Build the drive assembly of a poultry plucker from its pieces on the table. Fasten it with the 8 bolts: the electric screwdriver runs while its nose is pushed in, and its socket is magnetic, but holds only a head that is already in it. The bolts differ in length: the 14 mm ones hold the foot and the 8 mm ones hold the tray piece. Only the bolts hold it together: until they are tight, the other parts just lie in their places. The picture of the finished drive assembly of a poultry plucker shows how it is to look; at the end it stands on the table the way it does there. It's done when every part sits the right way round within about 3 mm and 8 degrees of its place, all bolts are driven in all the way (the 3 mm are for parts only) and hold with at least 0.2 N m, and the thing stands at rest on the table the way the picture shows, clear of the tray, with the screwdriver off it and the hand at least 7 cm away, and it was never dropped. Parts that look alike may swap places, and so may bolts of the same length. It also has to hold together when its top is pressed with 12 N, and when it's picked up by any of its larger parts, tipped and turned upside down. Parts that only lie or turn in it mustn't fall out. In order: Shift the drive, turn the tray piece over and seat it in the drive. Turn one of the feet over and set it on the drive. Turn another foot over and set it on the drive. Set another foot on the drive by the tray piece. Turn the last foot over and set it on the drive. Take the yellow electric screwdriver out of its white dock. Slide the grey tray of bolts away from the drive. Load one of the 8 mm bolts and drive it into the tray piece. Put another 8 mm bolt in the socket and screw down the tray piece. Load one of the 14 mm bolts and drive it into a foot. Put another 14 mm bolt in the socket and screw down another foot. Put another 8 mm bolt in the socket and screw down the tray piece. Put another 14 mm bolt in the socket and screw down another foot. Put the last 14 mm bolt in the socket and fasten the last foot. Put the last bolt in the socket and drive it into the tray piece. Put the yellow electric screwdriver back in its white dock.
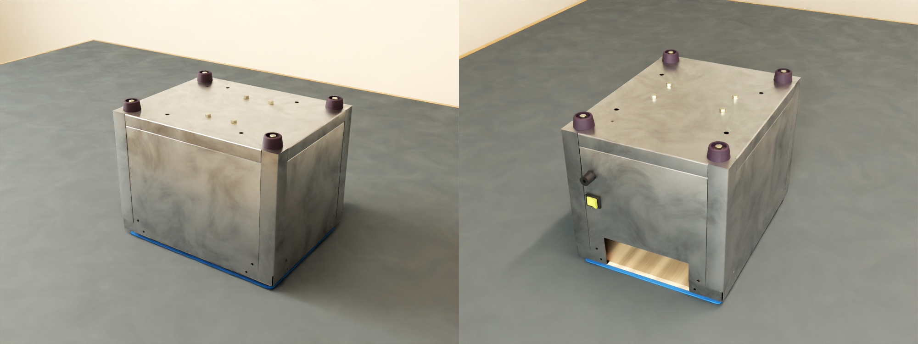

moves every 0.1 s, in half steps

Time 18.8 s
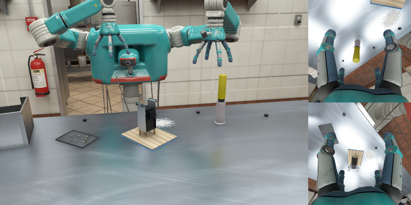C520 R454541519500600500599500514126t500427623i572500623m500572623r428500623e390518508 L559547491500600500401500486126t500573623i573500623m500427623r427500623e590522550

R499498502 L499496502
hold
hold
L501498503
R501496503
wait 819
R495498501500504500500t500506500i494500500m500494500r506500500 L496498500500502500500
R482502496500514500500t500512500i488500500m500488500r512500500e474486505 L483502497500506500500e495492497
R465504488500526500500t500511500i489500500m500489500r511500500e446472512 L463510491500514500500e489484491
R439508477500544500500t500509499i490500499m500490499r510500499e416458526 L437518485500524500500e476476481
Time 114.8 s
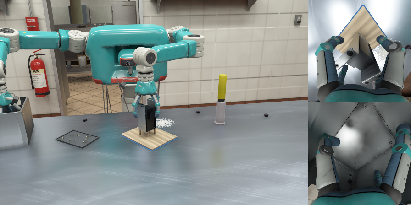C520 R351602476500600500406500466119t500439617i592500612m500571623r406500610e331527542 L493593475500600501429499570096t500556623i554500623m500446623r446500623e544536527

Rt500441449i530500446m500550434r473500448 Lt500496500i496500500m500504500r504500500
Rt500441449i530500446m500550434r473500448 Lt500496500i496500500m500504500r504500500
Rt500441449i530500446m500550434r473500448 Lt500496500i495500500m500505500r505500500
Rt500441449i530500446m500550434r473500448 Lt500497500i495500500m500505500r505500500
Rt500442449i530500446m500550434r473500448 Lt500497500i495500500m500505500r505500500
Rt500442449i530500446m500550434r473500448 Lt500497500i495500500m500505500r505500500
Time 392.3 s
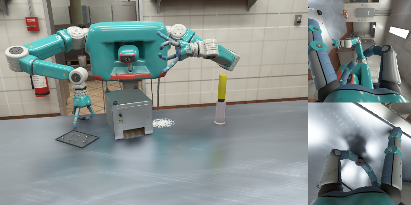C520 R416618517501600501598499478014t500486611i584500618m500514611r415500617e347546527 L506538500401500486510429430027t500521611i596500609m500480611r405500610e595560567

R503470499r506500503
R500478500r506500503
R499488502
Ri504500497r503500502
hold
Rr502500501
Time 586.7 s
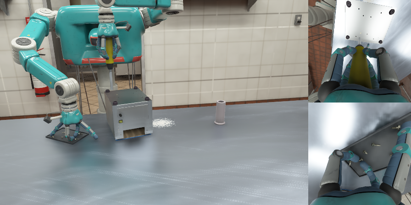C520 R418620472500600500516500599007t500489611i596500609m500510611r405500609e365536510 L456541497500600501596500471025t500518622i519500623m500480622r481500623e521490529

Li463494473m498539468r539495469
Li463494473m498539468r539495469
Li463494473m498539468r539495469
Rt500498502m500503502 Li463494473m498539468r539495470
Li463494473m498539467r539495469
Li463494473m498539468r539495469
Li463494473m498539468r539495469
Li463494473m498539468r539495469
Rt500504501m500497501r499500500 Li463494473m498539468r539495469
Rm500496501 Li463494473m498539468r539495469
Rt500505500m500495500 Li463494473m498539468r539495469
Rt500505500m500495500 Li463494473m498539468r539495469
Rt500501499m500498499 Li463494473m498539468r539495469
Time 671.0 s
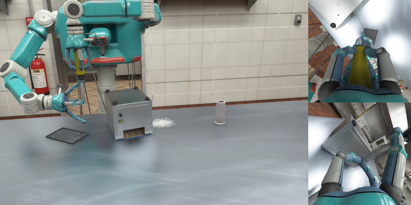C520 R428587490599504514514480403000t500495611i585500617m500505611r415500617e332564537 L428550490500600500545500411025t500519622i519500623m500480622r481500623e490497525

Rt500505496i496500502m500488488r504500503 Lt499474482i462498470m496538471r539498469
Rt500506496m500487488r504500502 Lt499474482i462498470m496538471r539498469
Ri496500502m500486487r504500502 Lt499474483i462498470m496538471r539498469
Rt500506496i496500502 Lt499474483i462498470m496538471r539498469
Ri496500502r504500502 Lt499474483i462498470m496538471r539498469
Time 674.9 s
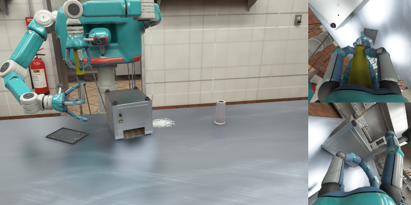C520 R428587490599504514514480403000t500495611i576500622m500505611r424500622e332564537 L428550490500600500545500411025t500519622i519500623m500480622r481500623e490497525

Rt500498500m500502500 Lt499474483i462498470m496537472r539498469
Rt500497500m500503500 Lt499474483i462498470m496537472r539498469
Rt500497499m500504500 Lt499474483i462498470m496537471r539498469
Lt499474483i462498470m496537471r539498469
Lt499474483i462498470m496537472r539498469
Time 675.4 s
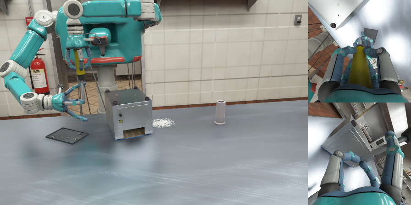C520 R428587490599504514514480403005t500491611i576500622m500509611r424500622e332564537 L428550490500600501545501411025t500519622i519500623m500480622r481500623e490497525

Ri501500499r499500499 Lt499474483i462498470m496537472r539498469
R495496501 L502492501t499474483i462498470m496537472r539498469
R488496500t500499500m500501500 L505488503t499474483i462498470m496537472r539498469
R478498498503500507500i502500499r498500499 L515476509t499474483i462498470m496537472r539498469
R467500492508502514500i508500496r491500496 L525462517t499474483i462498470m496537472r539498469
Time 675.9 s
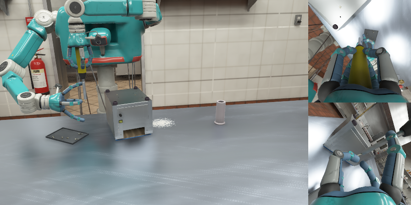C520 R424587489599507513514482403007t500490611i577500621m500510611r423500621e330563537 L430548491500600501545501411025t500519622i519500623m500480622r481500623e492496525

R461502483518506532500i515500492r485500491 L532452531t499474483i462498470m496537472r539498469
R461506476530510554500i513500492 L539448547t499474483i462498470m496537472r539498469
R464512471538516568500i511500493r489500492 L551456562t499474483i462498470m496537472r539498469
R469520470540524576500i505500496r493500494e482376426 L562470568t499474483i462498470m496537471r539498468
R474526470539532578500i507500494r495500496 L557488563t499474483i462498470m496537471r539498468
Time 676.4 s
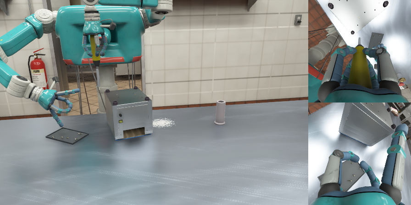C520 R415593482583556509499518402007t500490611i592500612m500510611r406500610e321541525 L443538505500600500545500411025t500519622i519500623m500480622r481500623e510490527

R476530474535540577500i505500495 L547500550t499474483i462498470m496537472r539498469
R481536481530544574500i503500497 L530506532t499474483i462498470m496537472r539498469
R485536482522548572500 L514504516t499474483i462498470m496537472r539498469
R487538483517550569500 L503502507t499474483i462498470m496537471r539498468
R484542483511554570500 Lt499474483i462498470m496537471r539498468
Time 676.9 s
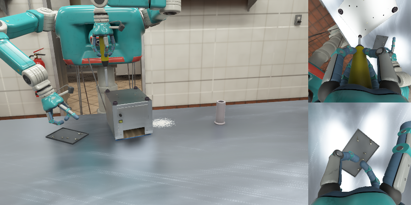C520 R409605476533594502444521420007t500490611i596500609m500510611r404500609e337516508 L449541510500600501545501411025t500519622i519500623m500480622r481500623e518490529

R483544485504552566500 L499496502t499474483i462498470m496537472r539498469
R489542487498544553500e604498486 Lt499474483i462498470m496537472r539498469
R494538491497530536500 Lt499474483i462498470m496537472r539498469e501506498
R497530498498516518500 Lt499474483i462498470m496537471r539498468
R498520503 Lt499474483i462498470m496537471r539498468
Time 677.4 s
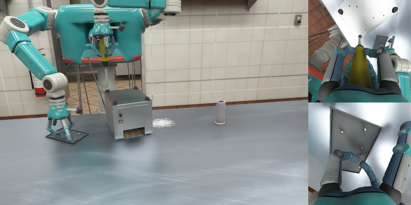C520 R406615473498600498421497439007t500490611i596500609m500510611r404500609e360516505 L449541510500600501545501411025t500519622i519500623m500480622r481500623e518491528

R500508504 Lt499474483i462498470m496537472r539498469
Lt499474483i462498470m496537472r539498469
Lt499474483i462498470m496537472r539498469
Lt499474483i462498470m496537471r539499468
R499496502 Lt499474483i462498470m496537471r539499468
Lt499474483i462498470m496537472r539499469
Lt499474483i462498470m496537472r539499469
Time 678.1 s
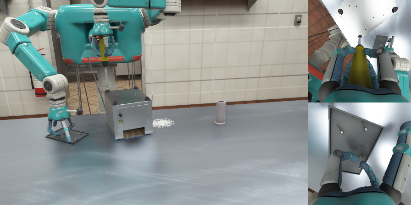C520 R406616473498600498420497439007t500490611i596500609m500510611r404500609e360517505 L449541510500600501545501411025t500519622i519500623m500480622r481500623e518491528

Lt499474483i462498470m496537472r539499469
Lt499474483i462498470m496537471r539499468
Lt499474483i462498470m496537471r540499468
Lt499474483i462498470m496537472r539499469
Lt499474483i462498470m496537472r539499469
Lt499474483i462498470m496537472r539499469
Lt499474483i462498470m496537471r539499468
Lt499474483i462498470m496537471r540499468
Lt499474483i462498470m496537472r539499469
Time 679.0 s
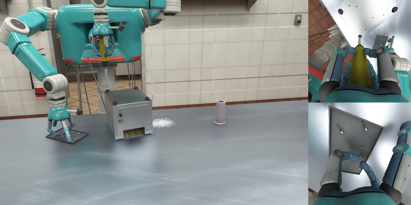C520 R406616473498600498420497439007t500490611i596500609m500510611r404500609e360517505 L449541510500600501545501411025t500519622i519500623m500480622r481500623e518491528

Lt499474483i462498470m496537472r539499469
Lt499474483i462498470m496537472r539499469
Lt499474483i462498470m496537472r540499468
Lt499474483i462499470m496537472r540499468
Lt499474483i462499470m496537472r539499469
Lt499474483i462499470m496537472r539499469
Lt499474483i462499470m496537472r539499469
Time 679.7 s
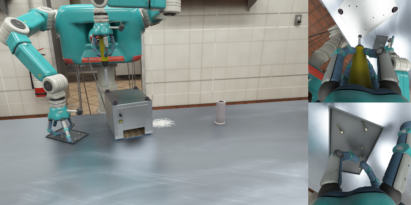C520 R406616473498600498420497439007t500490611i596500609m500510611r404500609e360517505 L449541510500600501545501411025t500519622i519500623m500480622r481500623e518491528

Lt499474483i462499470m496537472r540499468
Lt499474483i462499470m496537472r540499468
Lt499474483i462499470m496537472r539499469
Lt499474483i462499470m496537472r539499469
Lt499474483i462499470m496537472r539499469
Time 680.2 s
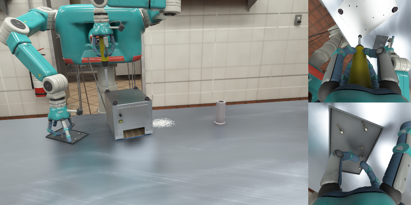C520 R406616473498600498420497439007t500490611i596500609m500510611r404500609e360517505 L449541510500600501545501411025t500519622i519500623m500480622r481500623e518491528

Lt499474483i462499470m496537472r540499468
Lt499474483i462499470m496537472r540499468
Lt499474483i462499470m495537472r539499469
Lt499474483i462499470m495537472r539499469
Lt499474483i462499470m495537472r539499469
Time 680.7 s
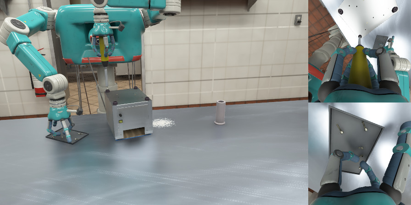C520 R406616473498600498420497439007t500490611i596500609m500510611r404500609e360517505 L449541510500600501545501411025t500519622i519500623m500480622r481500623e518491528

Lt499474483i462499470m495537472r540499468
Lt499474483i462499470m495537472r540499468
Lt499474483i462499470m495537472r539499469
Lt499474483i462499470m495537472r539499469
Lt499474483i462499470m495537472r539499469
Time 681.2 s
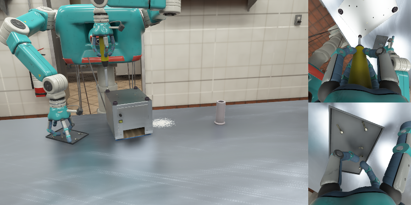C520 R406616473498600498420497439007t500490611i596500609m500510611r404500609e360517505 L449541510500600501545501411025t500519622i519500623m500480622r481500623e518491528

Lt499474483i462499470m495537472r540499468
Lt499474483i462499470m495537472r540499468
Lt499474483i462499470m495537472r539499469
Lt499474483i462499470m495537472r539499469
Lt499474483i462499470m495537472r539499469
Lt499474483i462499470m495537472r540499468
Lt499474483i462499470m495537472r540499468
